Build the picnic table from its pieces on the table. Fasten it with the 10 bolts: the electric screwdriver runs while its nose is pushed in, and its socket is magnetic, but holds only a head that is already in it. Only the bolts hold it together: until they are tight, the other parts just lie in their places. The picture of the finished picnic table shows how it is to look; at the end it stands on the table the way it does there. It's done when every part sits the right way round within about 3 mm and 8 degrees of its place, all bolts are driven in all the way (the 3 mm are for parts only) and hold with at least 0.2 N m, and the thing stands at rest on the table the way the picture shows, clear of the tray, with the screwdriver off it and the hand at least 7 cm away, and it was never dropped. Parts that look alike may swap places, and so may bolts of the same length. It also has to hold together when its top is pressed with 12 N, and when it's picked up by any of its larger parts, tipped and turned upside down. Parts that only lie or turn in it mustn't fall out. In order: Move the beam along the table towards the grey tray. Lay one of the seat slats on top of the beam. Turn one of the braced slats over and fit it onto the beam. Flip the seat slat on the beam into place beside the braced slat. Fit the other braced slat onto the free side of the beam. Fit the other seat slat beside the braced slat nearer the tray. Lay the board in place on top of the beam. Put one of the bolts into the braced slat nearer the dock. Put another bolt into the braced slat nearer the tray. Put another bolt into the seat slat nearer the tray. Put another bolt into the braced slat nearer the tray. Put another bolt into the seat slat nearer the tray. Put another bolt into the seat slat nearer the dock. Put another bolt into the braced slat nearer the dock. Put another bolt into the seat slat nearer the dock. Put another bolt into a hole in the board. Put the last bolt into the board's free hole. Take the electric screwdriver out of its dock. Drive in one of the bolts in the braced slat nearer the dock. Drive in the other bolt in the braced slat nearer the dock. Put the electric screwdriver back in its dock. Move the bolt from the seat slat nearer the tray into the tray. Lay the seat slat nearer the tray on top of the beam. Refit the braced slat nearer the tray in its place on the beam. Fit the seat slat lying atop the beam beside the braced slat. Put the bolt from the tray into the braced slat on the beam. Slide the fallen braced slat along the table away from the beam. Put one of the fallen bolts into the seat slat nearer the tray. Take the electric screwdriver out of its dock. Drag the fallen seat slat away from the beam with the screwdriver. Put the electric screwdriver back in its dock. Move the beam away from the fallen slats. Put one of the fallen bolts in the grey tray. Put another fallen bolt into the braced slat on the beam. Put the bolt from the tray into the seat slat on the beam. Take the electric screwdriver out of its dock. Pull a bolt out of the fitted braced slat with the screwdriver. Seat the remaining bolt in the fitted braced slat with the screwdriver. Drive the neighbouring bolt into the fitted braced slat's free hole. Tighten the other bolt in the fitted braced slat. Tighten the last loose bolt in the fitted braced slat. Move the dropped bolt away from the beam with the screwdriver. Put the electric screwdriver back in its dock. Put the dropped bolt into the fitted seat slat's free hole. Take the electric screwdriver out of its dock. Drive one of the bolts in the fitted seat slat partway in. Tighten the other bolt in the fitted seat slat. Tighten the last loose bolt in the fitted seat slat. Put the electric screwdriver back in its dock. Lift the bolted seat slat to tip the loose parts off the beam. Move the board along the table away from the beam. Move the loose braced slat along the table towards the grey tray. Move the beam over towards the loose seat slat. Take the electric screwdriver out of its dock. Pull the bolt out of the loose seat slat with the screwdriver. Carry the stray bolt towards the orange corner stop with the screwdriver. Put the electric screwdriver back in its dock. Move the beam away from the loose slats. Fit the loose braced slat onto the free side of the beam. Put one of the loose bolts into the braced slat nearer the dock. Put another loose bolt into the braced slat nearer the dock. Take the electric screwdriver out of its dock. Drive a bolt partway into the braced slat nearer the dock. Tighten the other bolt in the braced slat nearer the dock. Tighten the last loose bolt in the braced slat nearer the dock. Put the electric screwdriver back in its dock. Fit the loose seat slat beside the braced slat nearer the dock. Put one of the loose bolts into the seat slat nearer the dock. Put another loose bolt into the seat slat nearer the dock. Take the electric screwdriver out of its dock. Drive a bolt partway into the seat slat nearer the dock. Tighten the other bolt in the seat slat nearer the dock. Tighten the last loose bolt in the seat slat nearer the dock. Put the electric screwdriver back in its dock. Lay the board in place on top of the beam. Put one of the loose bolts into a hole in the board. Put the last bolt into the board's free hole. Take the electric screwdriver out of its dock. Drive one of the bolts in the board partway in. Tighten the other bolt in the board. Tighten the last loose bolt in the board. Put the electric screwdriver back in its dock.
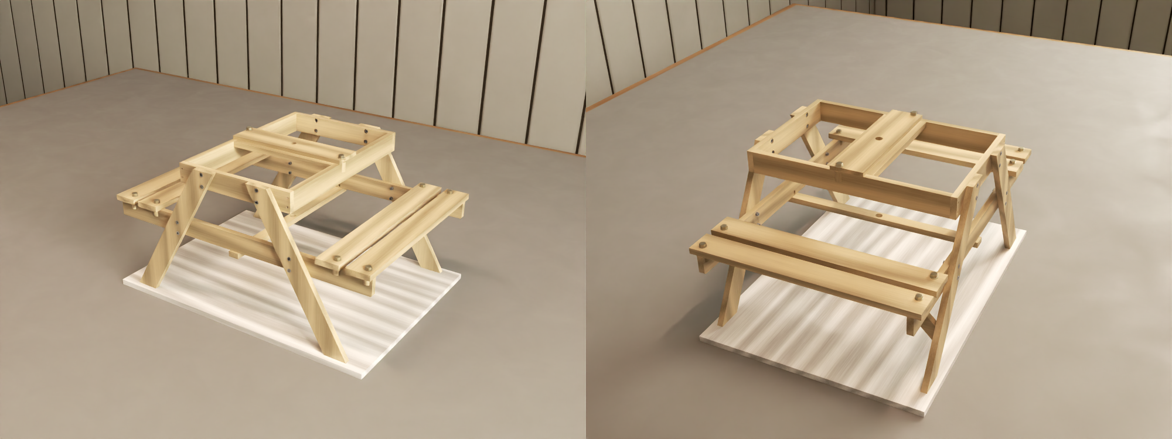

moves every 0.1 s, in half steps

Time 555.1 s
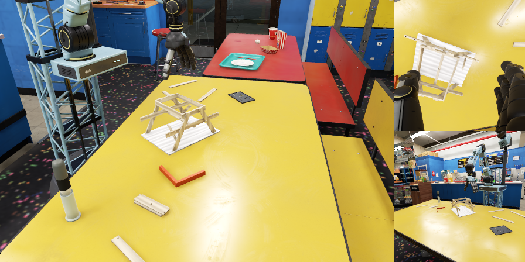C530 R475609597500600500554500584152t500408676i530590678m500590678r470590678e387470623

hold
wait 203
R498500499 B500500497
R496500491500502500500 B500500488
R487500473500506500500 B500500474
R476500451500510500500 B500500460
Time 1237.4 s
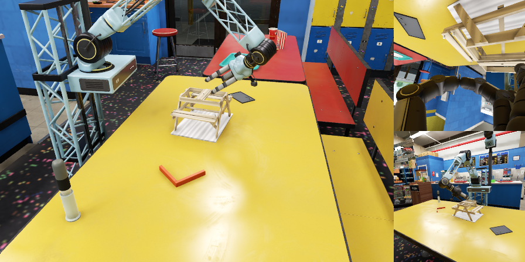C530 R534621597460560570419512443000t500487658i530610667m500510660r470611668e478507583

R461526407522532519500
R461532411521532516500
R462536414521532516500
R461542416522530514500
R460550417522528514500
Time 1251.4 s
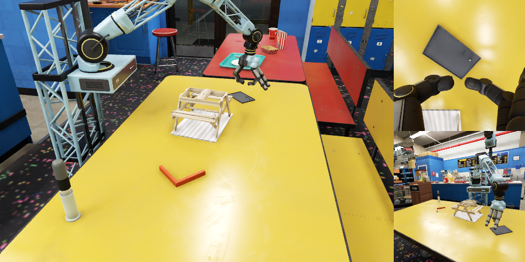C530 R569657669496600499590503457018t500478658i530622659m500520660r470623658e485519630

R518578539500472484500
R513568532500480487500
R508548515500488491500
R501528507
R500512500
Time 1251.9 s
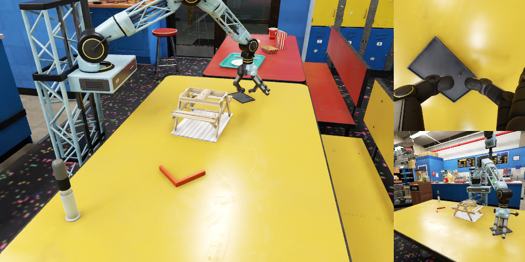C530 R572670675504600498595496470018t500478658i530622659m500520660r470623658e488528636

R499504497501500498500
R499502497
hold
hold
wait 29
R498506499
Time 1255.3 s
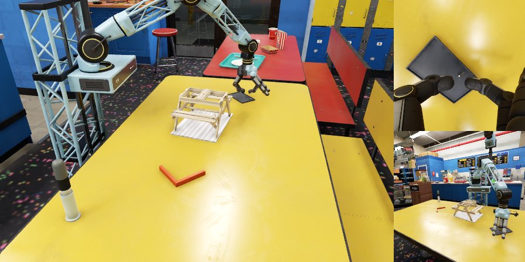C530 R572670675504600499595495470018t500478658i530622659m500520660r470623658e488528636

R496514498
R496522498
R496526498
R498524499
R500516500
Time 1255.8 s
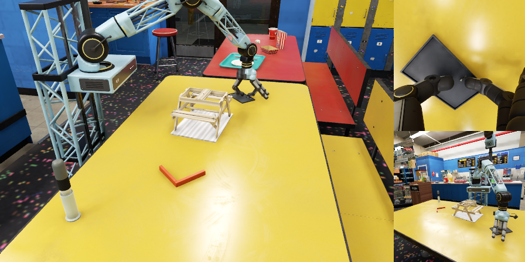C530 R571676675504600499595496470018t500478658i530622659m500520660r470623658e490531637

R497506501
R493502501
R490500502
R490500502
R490500502
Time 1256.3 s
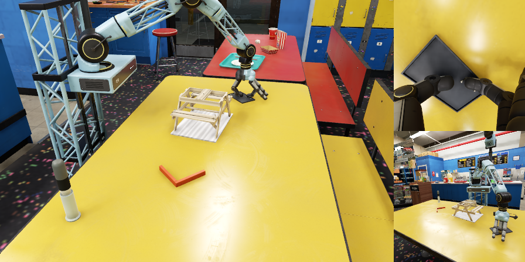C530 R569677675505600499595495470018t500478658i530622659m500519660r470623658e489531637

R490500502m500500501
R496498500
R498494499t500501500i500503497
R499490497t500504500m500496500
R498486495t500505501m500495500
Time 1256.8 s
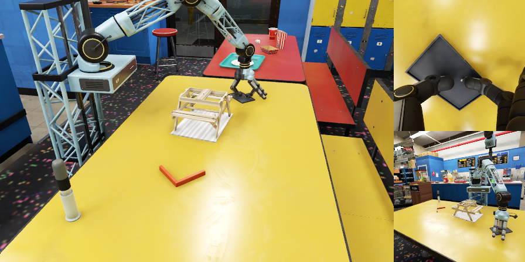C530 R568676675504600499595495470018t500478657i530622660m500520660r470623658e488529637

R496478491i500503497m500495500
R495470488t500504500m500496500
R494470490t500501499i500503497m500496498r500501499
R495478493t500506496i500500499m500489494r500498502
R496490495t500509495i500496503m500484491r500494505
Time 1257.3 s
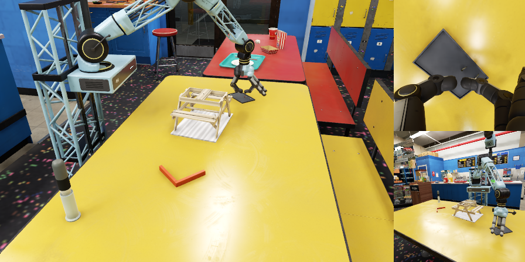C530 R567669673505600499595495470003t500484657i530620661m500511658r470622659e486524635

Rt500508496i500493505m500488494r500491507
Rt500498502i500504497m500507504r500504496
Ri500509493r500510492
Ri500510492r500513489
Rt500499501r500505496
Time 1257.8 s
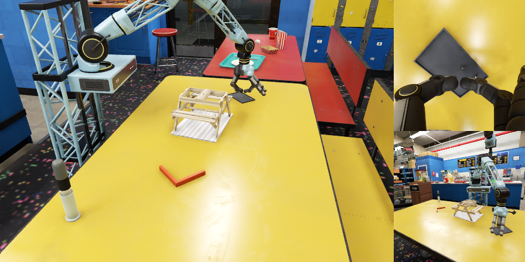C530 R567669673504600499595495470002t500486657i530619662m500511659r470621660e486523635

Ri500505496r500502498
hold
hold
hold
Ri500502498
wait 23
R500498500500502500500
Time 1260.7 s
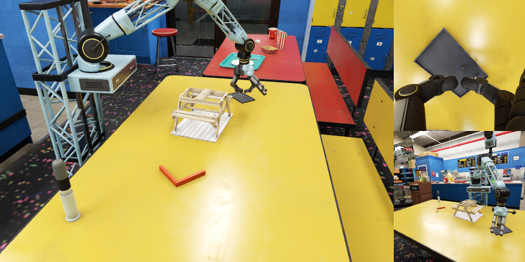C530 R567669673504600499595495470005t500485658i530623659m500513660r470625657e486523635

R500498500500506500500
R500498500499512502500
R502500501496522503500e502508510
R504498502495534504500
R501496503494548506500
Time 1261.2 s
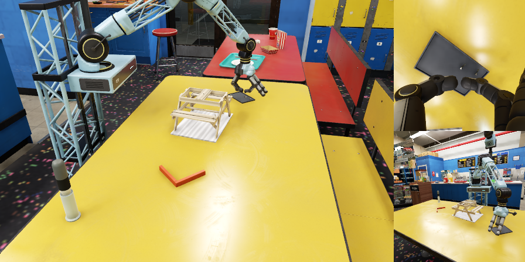C530 R567668673501600496587497450005t500485658i530623659m500513660r470625657e486525637

R500496504494556508500
R502496505494560508500
R504496502494560508500
R504496502492558507500i500503497
R504500502492556507500
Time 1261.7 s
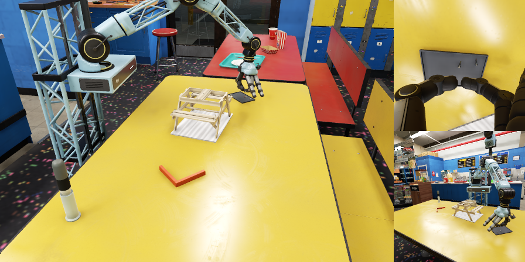C530 R567667674490599491547497412005t500485658i530623659m500513660r470625657e486530646

R504504502494546506500
R502508501497534505500
R502510501498520504500
R502510501499510502500
R500506500
